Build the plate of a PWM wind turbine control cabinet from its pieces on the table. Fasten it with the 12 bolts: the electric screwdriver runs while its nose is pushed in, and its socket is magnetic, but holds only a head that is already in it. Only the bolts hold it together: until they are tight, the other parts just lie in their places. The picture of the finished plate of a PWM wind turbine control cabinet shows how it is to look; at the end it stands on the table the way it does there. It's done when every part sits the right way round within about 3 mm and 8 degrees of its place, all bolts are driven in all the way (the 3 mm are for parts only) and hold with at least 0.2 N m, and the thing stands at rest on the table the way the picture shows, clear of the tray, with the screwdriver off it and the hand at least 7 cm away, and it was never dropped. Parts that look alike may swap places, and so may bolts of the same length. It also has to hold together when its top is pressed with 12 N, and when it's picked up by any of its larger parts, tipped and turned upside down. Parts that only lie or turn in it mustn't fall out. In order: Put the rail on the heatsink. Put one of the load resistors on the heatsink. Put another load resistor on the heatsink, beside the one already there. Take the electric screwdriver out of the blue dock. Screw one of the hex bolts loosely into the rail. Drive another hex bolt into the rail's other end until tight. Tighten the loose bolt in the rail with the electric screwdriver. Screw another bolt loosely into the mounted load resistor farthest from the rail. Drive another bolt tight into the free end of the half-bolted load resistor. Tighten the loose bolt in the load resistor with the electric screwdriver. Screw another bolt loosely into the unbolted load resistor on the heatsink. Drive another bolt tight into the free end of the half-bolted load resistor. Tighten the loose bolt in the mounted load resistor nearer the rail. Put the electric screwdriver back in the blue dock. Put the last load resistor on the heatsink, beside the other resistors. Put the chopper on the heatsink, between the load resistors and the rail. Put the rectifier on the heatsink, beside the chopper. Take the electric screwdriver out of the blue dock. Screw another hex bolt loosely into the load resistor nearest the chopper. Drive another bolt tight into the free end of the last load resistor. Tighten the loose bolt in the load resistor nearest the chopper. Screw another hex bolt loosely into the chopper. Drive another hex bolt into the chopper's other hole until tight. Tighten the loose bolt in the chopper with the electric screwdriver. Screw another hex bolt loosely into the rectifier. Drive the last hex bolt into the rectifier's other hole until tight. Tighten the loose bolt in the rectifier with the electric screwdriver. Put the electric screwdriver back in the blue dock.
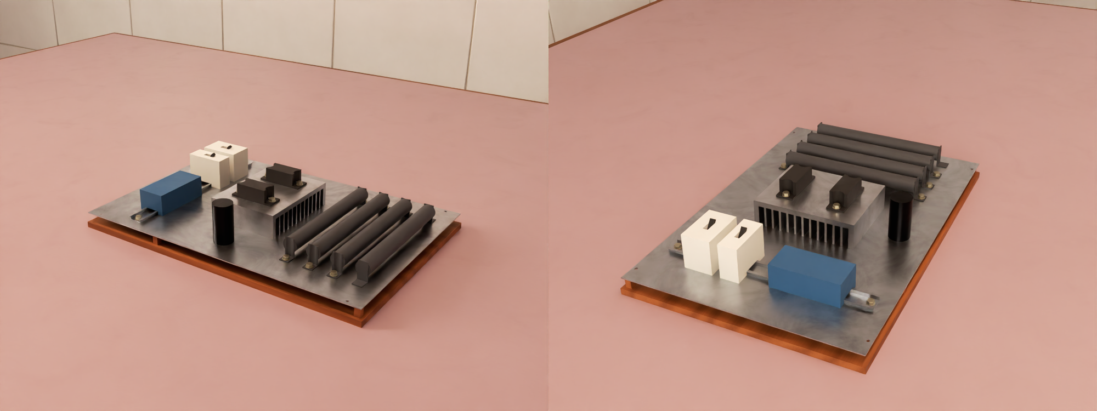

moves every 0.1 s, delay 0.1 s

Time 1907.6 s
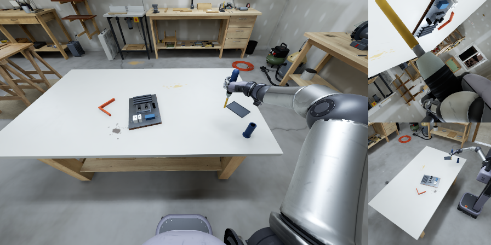C550 R561594396500509600402519498000t514554599i518560605m504533602r490544600e573547290 E500550

B495482500
B496489500
hold
hold
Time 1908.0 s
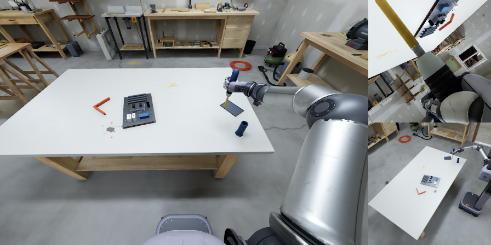C550 R561594396500509600402519498000t514554599i518560605m504533602r490544600e573547289 E500550

Rm501495497
hold
hold
Rm501496498
